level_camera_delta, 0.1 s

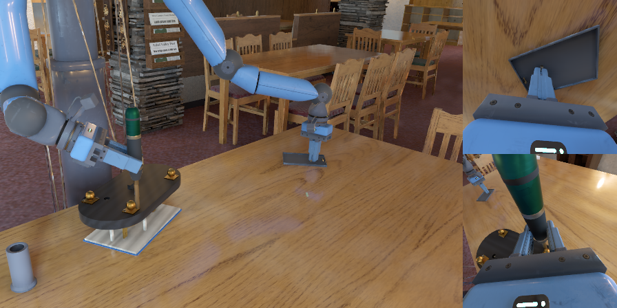R -191 358 806, 87 46 16, 18 -1 -98, 30. L 306 558 1346, 0 100 -1, -81 1 58, 2. Base. Camera 573, 1 38 92, 100 -3 0

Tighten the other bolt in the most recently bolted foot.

R501504500500500501471 L500502500500500500498
